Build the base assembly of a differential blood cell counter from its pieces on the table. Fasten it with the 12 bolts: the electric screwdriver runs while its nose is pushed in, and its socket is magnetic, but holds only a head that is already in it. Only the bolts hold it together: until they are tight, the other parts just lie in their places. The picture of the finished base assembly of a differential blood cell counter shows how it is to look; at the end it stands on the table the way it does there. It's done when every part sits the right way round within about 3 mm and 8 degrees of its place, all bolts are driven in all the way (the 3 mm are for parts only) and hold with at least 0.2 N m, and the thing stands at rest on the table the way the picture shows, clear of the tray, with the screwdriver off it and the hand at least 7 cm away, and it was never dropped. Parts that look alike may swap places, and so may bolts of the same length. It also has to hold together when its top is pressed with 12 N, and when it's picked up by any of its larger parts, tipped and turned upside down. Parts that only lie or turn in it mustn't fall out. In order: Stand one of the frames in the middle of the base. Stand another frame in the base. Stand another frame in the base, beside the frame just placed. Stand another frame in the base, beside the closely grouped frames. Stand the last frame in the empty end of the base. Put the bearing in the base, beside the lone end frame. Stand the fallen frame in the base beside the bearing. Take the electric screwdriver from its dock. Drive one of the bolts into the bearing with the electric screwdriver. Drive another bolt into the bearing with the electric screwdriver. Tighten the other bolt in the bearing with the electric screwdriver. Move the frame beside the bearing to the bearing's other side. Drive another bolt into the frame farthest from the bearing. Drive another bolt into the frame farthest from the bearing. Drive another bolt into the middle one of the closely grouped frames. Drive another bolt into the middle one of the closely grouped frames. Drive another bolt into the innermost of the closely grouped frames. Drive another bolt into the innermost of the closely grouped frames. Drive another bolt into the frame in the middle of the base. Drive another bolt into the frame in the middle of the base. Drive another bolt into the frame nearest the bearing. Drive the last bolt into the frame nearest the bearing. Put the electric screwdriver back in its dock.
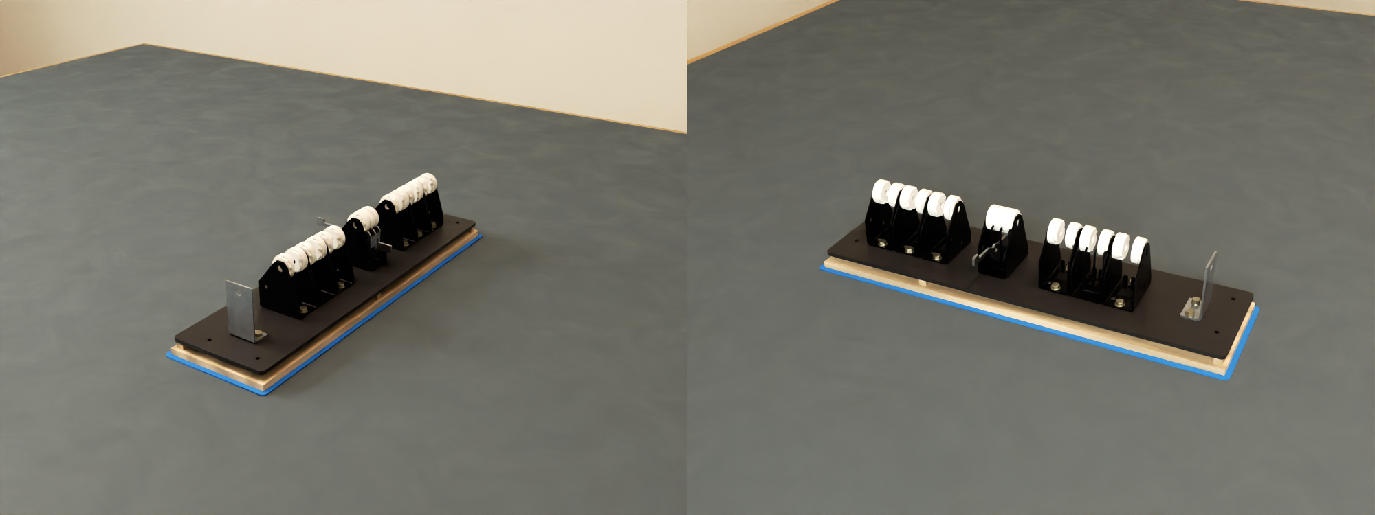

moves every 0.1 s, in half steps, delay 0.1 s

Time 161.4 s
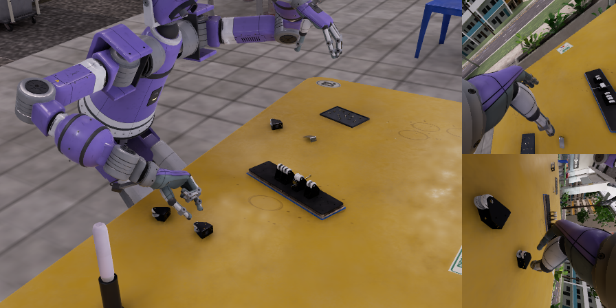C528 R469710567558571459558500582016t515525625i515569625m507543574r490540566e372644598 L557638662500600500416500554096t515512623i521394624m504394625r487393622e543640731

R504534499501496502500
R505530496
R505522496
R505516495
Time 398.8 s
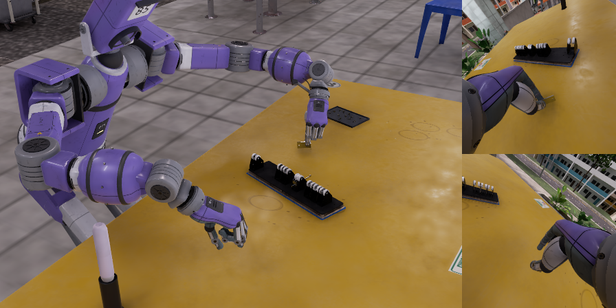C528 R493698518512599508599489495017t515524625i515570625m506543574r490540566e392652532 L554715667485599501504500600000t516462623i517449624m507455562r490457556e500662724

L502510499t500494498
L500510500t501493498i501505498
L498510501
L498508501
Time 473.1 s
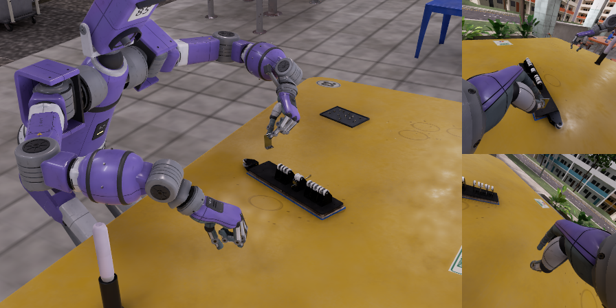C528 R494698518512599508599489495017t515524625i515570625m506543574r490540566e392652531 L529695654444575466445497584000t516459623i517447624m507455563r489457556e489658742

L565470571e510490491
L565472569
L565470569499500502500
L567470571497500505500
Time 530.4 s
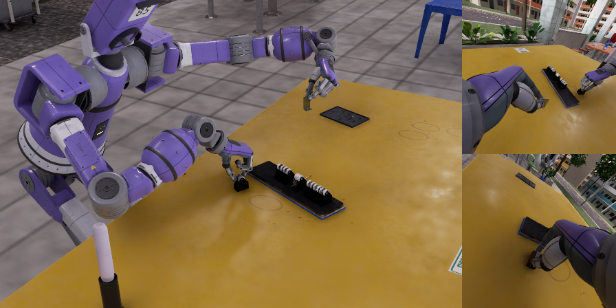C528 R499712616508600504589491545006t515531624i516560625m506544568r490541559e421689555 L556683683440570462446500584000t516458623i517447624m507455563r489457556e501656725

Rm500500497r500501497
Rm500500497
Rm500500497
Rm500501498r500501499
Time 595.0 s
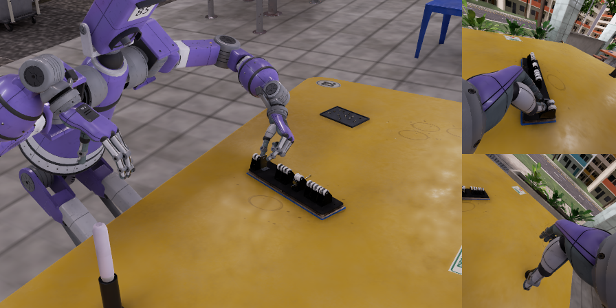C528 R430647521501600500592499462096t515488623i521606624m504606626r487607621e352648535 L520710639446567449431499572003t515466625i516440625m506456574r490460566e489663741

R512502470489504491500 L513470511
R520502447479506485500t500499500i500501500m500501500r500501500 L522448521
R525502427469508479500 L527432532503502497500
R524500414463506477500t500499500 L523422546511508487500
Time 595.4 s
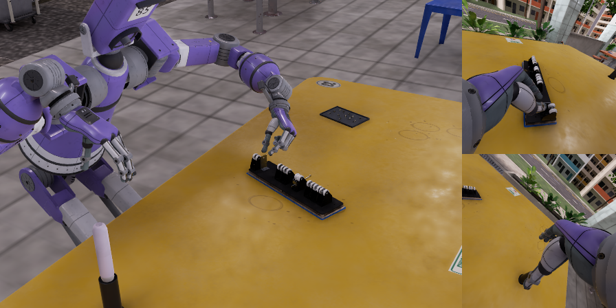C528 R434648513508599489591488459096t515488623i521604625m504606626r487606621e349648537 L523702642446567449431499572003t515466625i516440625m506456574r490460566e488660743

R519498405457506479500 L512420557522514475500
R509494404452504482500 L500426560532514466500
R502492402444500484500 L498428561539508460500
R492486405436496487500 L495436557542500457500
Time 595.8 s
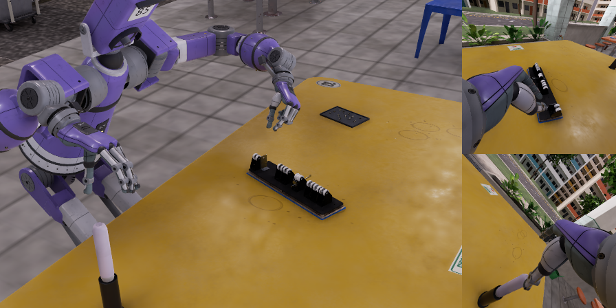C528 R437646492520589459586465464096t515488623i521605624m504606626r487607621e342644540 L526687654457584466437499577003t515466625i516440625m506456574r490460566e484652748

R486486413431492490500 L495442551542492457500
R480486427429486497500 L494448545538486458500
R479486446430482501500 L494454539533484462500
R488478472437476497500 L494466531524486468500
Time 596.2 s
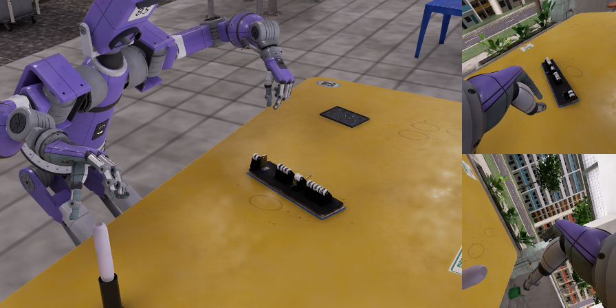C528 R434642474528559425586450492096t515488623i521605624m504606626r487607621e334638546 L526676666487599490431498572003t515466625i516440625m506456574r490460566e480647751

R505468503450470491500 L497478519517490479500
R523450531462464482500 L499490511509494489500
R532442549472462475500
R526446557472462475500
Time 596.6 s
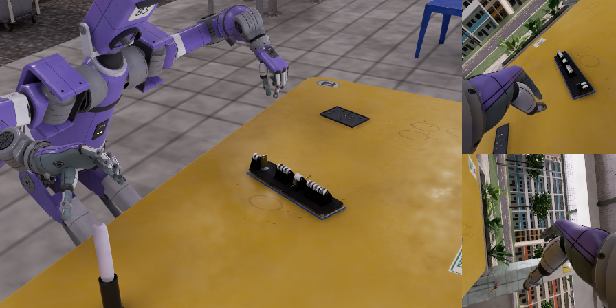C528 R438632478552526419577444532096t515488623i521605624m504606626r487607621e332639547 L526672670500600500426500567003t515466625i516440625m506456574r490460566e479646752

R509466554466464482500
R480510539455470502500
R454552527445476519500
R440576525447478527500
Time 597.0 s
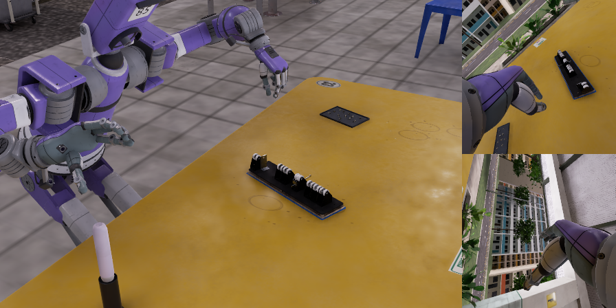C528 R437630487569505428566454560096t515488623i521605624m504606626r487607621e328640550 L526672670500600500426500568003t515466625i516440625m506456574r490460566e479646752

R438578530454478529500
R435580537460476530500
R436578539468476527500
R450582528479482520500
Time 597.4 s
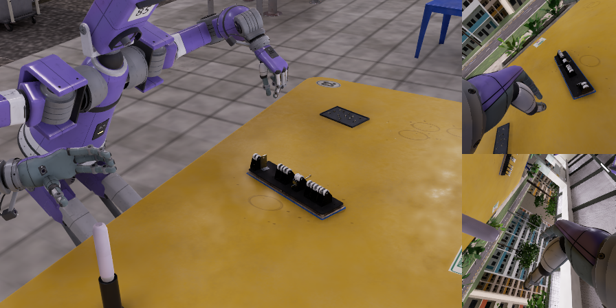C528 R425645494580498440560489580096t515488623i521605624m504606626r487607621e323635557 L526672670500600500426500568003t515466625i516440625m506456574r490460566e479646752

R466592518487488514500
R484604509
R494606502499498502500 L500500500
R500604500
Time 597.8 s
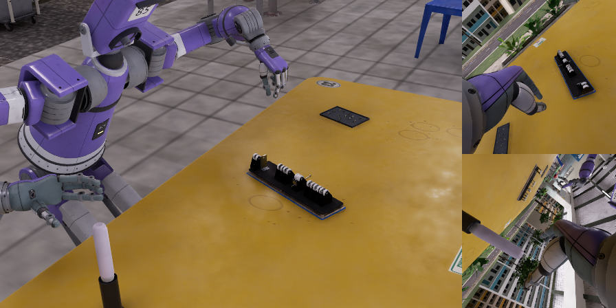C528 R419665498584500446554500584096t515488623i521605624m504606626r487607621e323638556 L526672670500600500426500568003t515466625i516440625m506456574r490460566e479646752

R500596500
R502574499
R502550499
R500526500
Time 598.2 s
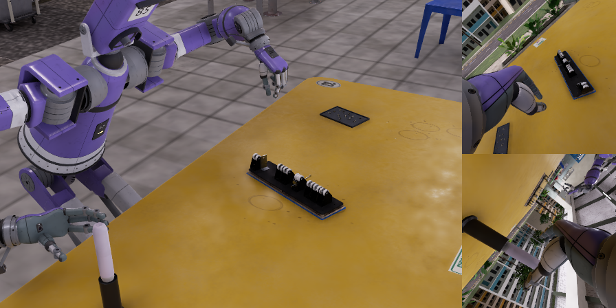C528 R419682498584499446554501584096t515488623i521605624m504606626r487607621e327642551 L526672670500600500426500568003t515466625i516440625m506456574r490460566e479646752

hold
R500500500
hold
hold
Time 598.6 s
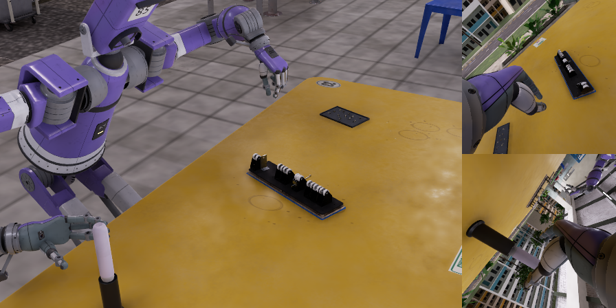C528 R419685498584500446554501584096t515488623i521605624m504606626r487607621e327642551 L526672670500600500426500568003t515466625i516440625m506456574r490460566e479646752

hold
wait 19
R505500496
R517500487
R531502477
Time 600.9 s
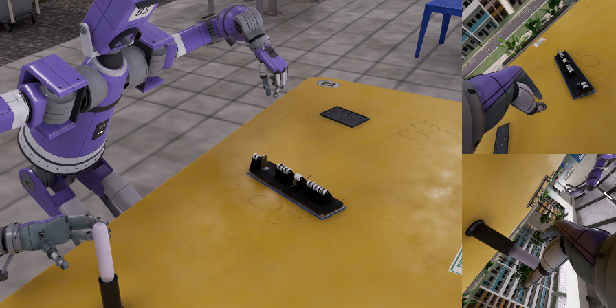C528 R421684496584500446554501584096t515488623i521605624m504606626r487607621e328643550 L526672670500600500426500568003t515466625i516440625m506456574r490460566e479646752

R543502469
R549500468
R551498467
R551500467
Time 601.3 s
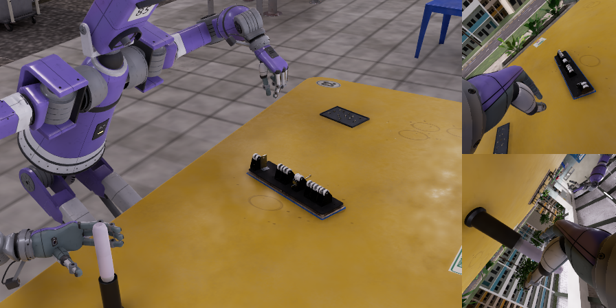C528 R430685490584500446554501584096t515488623i521605624m504606626r487607621e335647544 L526672670500600500426500568003t515466625i516440625m506456574r490460566e479646752

R549502468
R544500471
R533500478
R523498485
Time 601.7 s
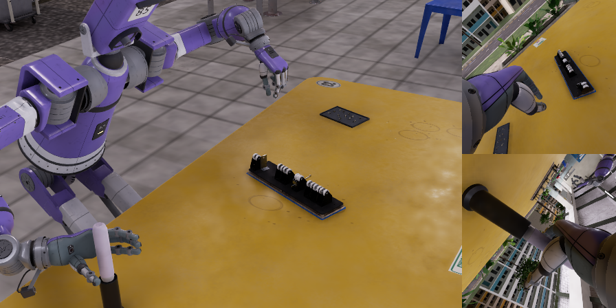C528 R439685484584500446554501584096t515488623i521605624m504606626r487607621e343651540 L526672670500600500426500568003t515466625i516440625m506456574r490460566e479646752

R518500489
R514500492
hold
hold
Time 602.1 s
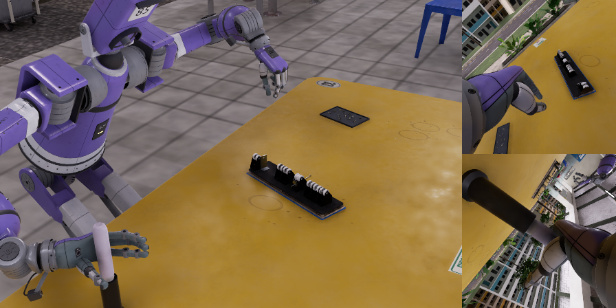C528 R442685483584500446554501584096t515488623i521605624m504606626r487607621e345653538 L526672670500600500426500568003t515466625i516440625m506456574r490460566e479646752

hold
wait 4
Rt500501500i500498501
Rt505513503i501476503m501487500r500496501
Rt513541502i500443487m501455489r500471500
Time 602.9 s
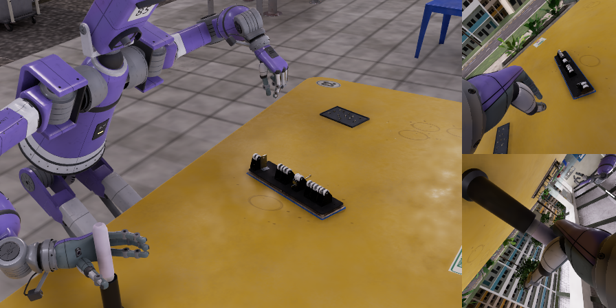C528 R442685483584500446554501584083t518495625i521589628m504598626r487604622e345653539 L526672670500600500426500568003t515466625i516440625m506456574r490460566e479646752

Rt515562490i499437456m501440463r502435474
Rt512557482i499465441m501452444r503438448
Rt507536481r503464443
Rt503516487i500503481m500496475r501494463
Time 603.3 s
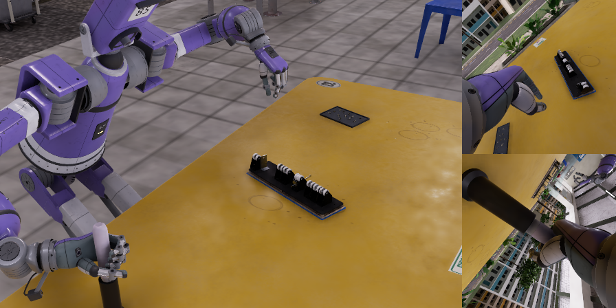C528 R442685482584500446554501584000t533558609i520539572m505539573r490535569e345653539 L526672670500600500426500568003t515466625i516440625m506456574r490460566e479646752

Rt501510490i500504490m500500490
Rt501505495i501505491m500501491r500503491
Rt498505497i501505491
Rt501504498i501506491m500503492r500504492
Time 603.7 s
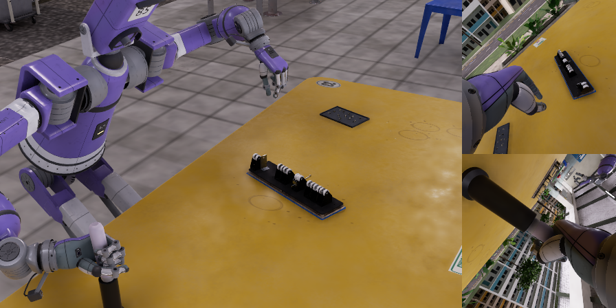C528 R442685482584500446554501584000t534562604i520538570m505538570r491535564e345653538 L526672670500600500426500568003t515466625i516440625m506456574r490460566e479646752

Rt501502498i501506490m500503491r499505492
Rt501503497i501507490m500504491r499505491
R499488502i501507489m501504490
R501472502r499506491
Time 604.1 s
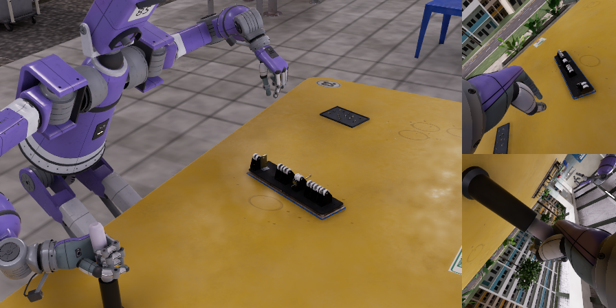C528 R442684482585500447553501584000t535563603i521538569m506537568r490534563e345653538 L526672670500600500426500568003t515466625i516440625m506456574r490460566e479646752

R501452502i500508489m500505490r499506491
R500436500i500509489m500506490r499507491
R498430501502500501500r499508491
R498432501m500507491
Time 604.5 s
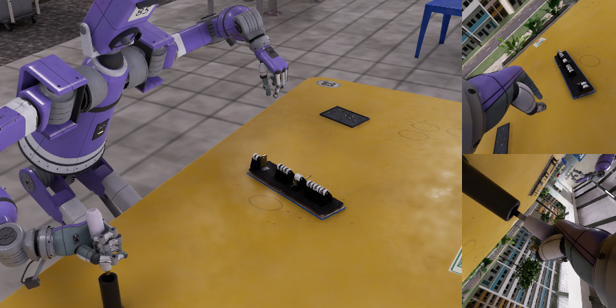C528 R442671483584500446554500584000t535563603i520538568m506537567r490534561e342650540 L526672670500600500426500568003t515466625i516440625m506456574r490460566e479646752

R500432500m500508491r499509491
R501432502
R500440500m500509491
R500452500
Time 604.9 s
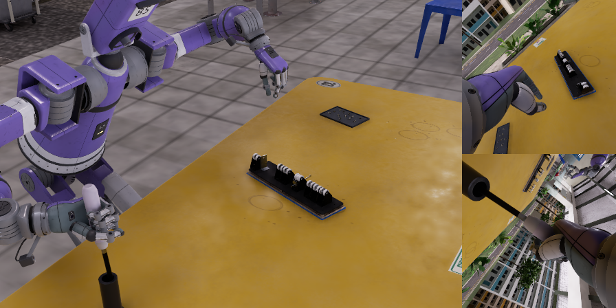C528 R442658483584500446554500584000t535563603i520538568m506537567r490534561e340648541 L526672670500600500426500568003t515466625i516440625m506456574r490460566e479646752

R500472500
hold
hold
Rm499509490
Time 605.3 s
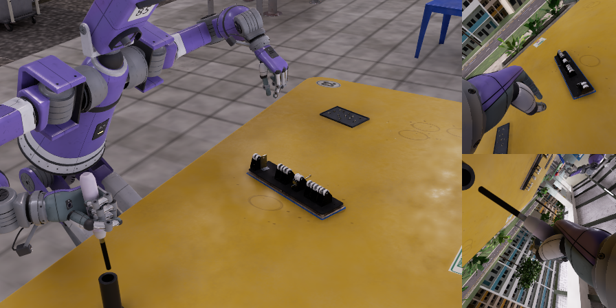C528 R442656482584500446554500584000t535563603i520538568m505537567r491534561e340648541 L526672670500600500426500568003t515466625i516440625m506456574r490460566e479646752

Rr500509491
hold
hold
hold
hold
Rr499509491
hold
R500498500
Ri501509489
Rm500509491
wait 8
Rr498509491
hold
hold
hold
Rr499509491
hold
Rm501509490
hold
Rr500509491
hold
hold
Rm499509491
hold
Rr499509491
hold
hold
hold
hold
hold
hold
Ri500509490
hold
hold
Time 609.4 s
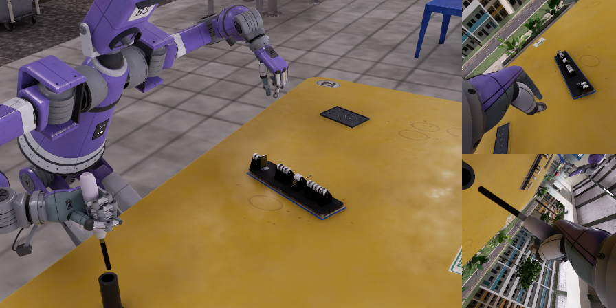C528 R442656482584500446554500584000t535563603i520538567m505537567r491534561e340648541 L526672670500600500426500568003t515466625i516440625m506456574r490460566e479646752

hold
hold
hold
Rr498509491
hold
hold
Rr499509491
hold
Ri501509490
hold
hold
Rr500509491
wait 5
Rm501509491
Rr499509491
hold
hold
hold
Rm499509491
hold
Ri501509490
hold
R501490502
R500476500
R498456501
R498440501
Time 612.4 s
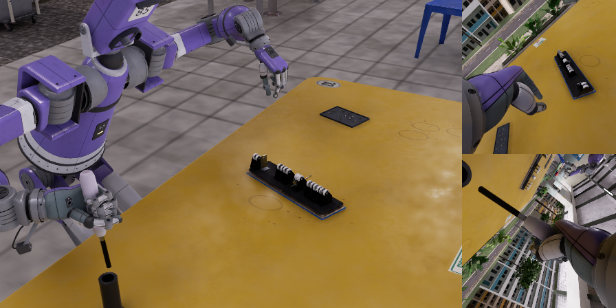C528 R442653482584500446554500584000t535563603i520538567m505537567r491534561e340647541 L526672670500600500426500568003t515466625i516440625m506456574r490460566e479646752

R501440502
R501450502
R500468500
R500486500
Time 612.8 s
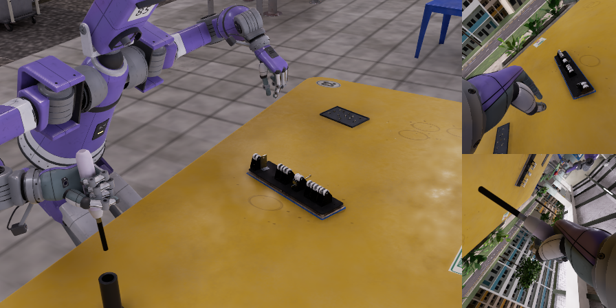C528 R442641483584500446554500584000t535563603i520538567m505537567r491534561e340646541 L526672670500600500426500568003t515466625i516440625m506456574r490460566e479646752

hold
hold
hold
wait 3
Rm500509490
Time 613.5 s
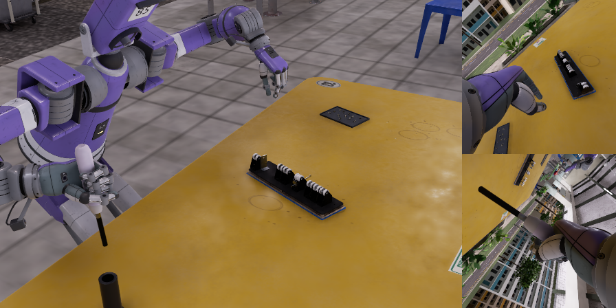C528 R442641483584500446554500584000t535563603i520538567m505537567r491534561e340646541 L526672670500600500426500568003t515466625i516440625m506456574r490460566e479646752

B500502500
B500506500
Rr498509491 B500510500
B500513500
B500516500
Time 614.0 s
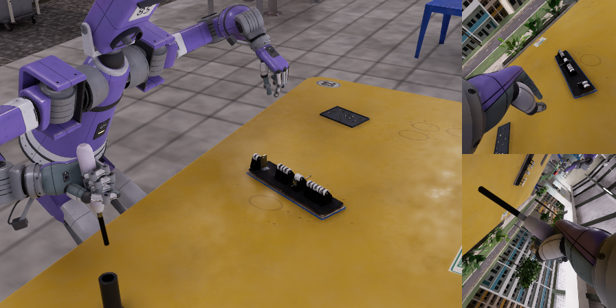C528 R443641485584500446554500584000t535563603i520538567m505537567r490534561e342646544 L527672672500600500426500568003t515466625i516440625m506456574r490460566e481646755

B500520500
Rr499509491 B500523500
Rm500509491 B500526500
B499528500
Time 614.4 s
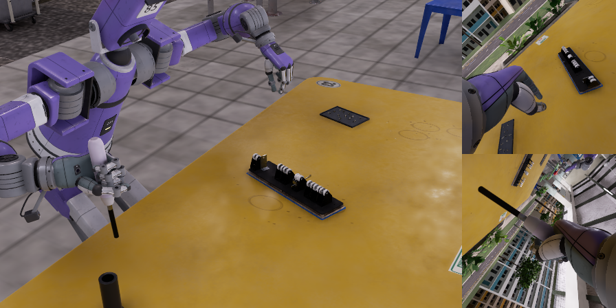C528 R448641492584500446554500584000t535563603i520538567m505537567r490534561e347646552 L532672679500600500426500568003t515466625i516440625m506456574r490460566e486646763

B499531500
Rr500509491 B500533500
B500535500
B500536499
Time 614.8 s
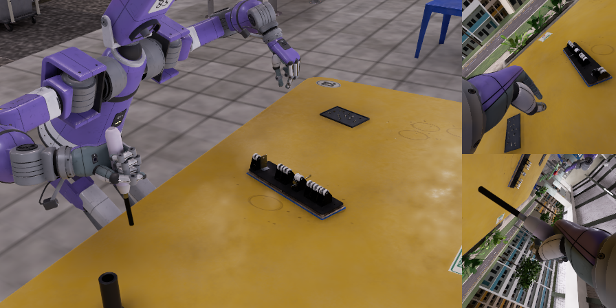C528 R455641503584500446554500584000t535563603i520538567m506537567r491534561e354646563 L539672690500600500426500568003t515466625i516440625m506456574r490460566e493646774

B500539499
B500541500
B499540500
B499541500
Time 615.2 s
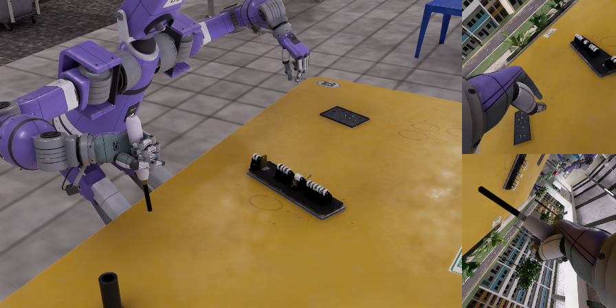C528 R463641517584500446554500584000t535563603i520538567m506537567r491534561e363646577 L547672704500600500426500568003t515466625i516440625m506456574r490460566e502646788

B500541500
B500541500
B500541500
B499540500
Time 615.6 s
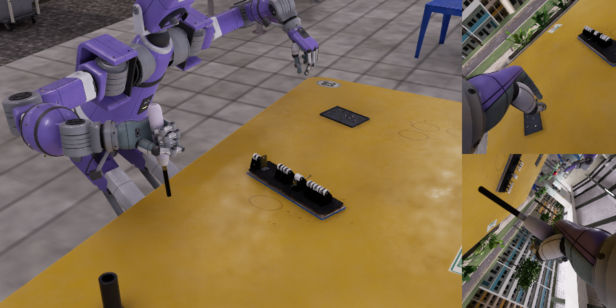C528 R472641531584500446554500584000t535563603i520538567m506537567r491534561e372646591 L556672718500600500426500568003t515466625i516440625m506456574r490460566e511646802

B499538500
R498500499 B500538499
Rr499509492 B500536499
B500535500
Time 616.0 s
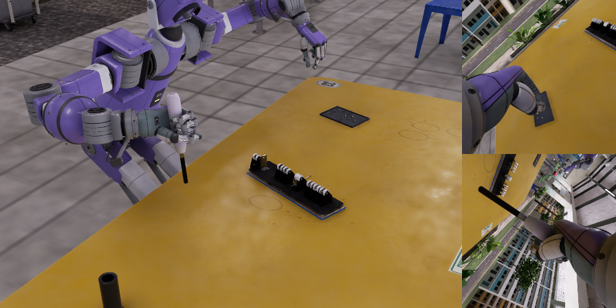C528 R481641546584500446554500584000t535563603i520538567m506537567r491534561e380646605 L566672733500600500427500568003t515466625i516440625m506456574r490460566e519646815

B500532500
B500530500
B500527500
B500524500
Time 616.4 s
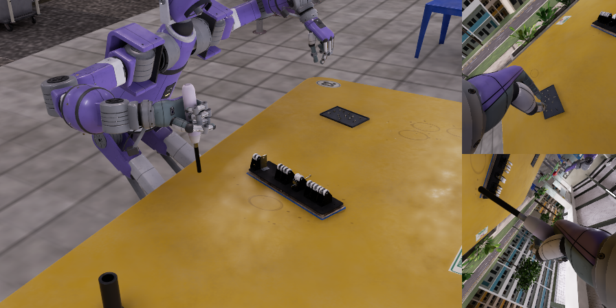C528 R487641556584500446554500584000t535563603i520538567m506537567r491534561e387646615 L572672743500600500427500568003t515466625i516440625m506456574r490460566e526646826

B499521500
B499518500
Rr498509491 B500514500
B500511500
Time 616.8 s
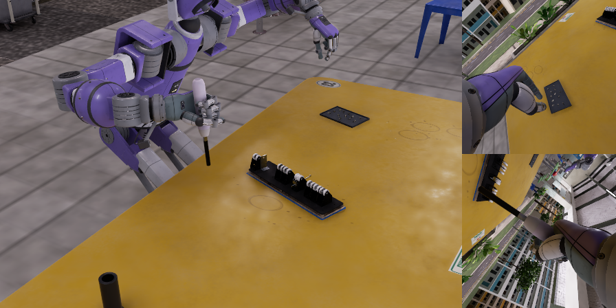C528 R492641563584500446554500584000t535563603i520538567m506537567r491534561e391646622 L576672750500600500426500568003t515466625i516440625m506456574r490460566e530646833

B500508500
hold
Rr499509491
hold
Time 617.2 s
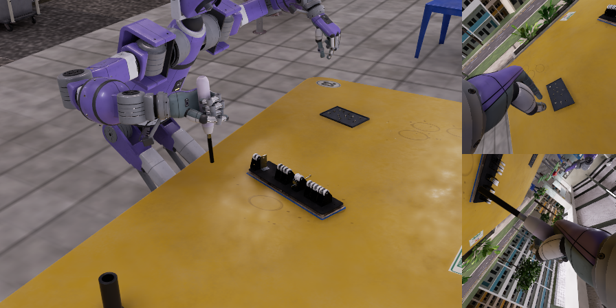C528 R493641565584500446554500584000t535563603i520538567m506537567r490534561e392646624 L578672752500600500426500568003t515466625i516440625m506456574r490460566e531646834

hold
hold
Rr500509491
hold
